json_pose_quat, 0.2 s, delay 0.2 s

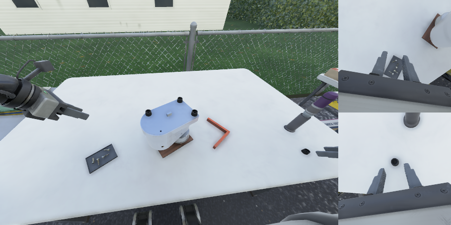R 254 -661 62, 49 11 -86, 23 -97 0, 43. L 421 257 223, 37 -33 -87, -67 -74 -1, 34. Base. Head -7 45. Camera 121 -10 495, 70 -8 -71, -12 -99 0
{"right": {"position": [0.254, -0.661, 0.062], "rotation": [0.029, -0.959, -0.110, -0.259], "gripper": 0.043}, "left": {"position": [0.421, 0.257, 0.223], "rotation": [0.090, 0.901, -0.347, 0.242], "gripper": 0.034}, "base": [0.000, 0.000, 0.000], "head": [-0.118, 0.786]}

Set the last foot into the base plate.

{"right": {"position": [0.263, -0.658, 0.046], "gripper": 0.039}, "left": {"rotation": [0.091, 0.901, -0.347, 0.243]}, "head": [-0.116, 0.788]}
